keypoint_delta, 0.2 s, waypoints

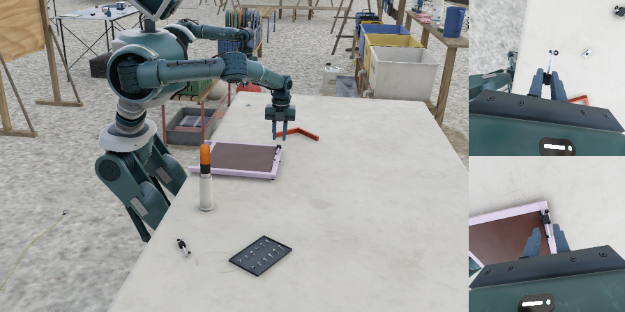R 176 660 1662, 0 100 0, 99 0 -16, 26. L 51 565 2095, 0 100 0, 100 0 -5, 16. Base. Camera 738, 0 41 91, 100 -1 0

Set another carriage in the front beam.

R500499500500501501500501501 L504500492484500499516500501 B500501500
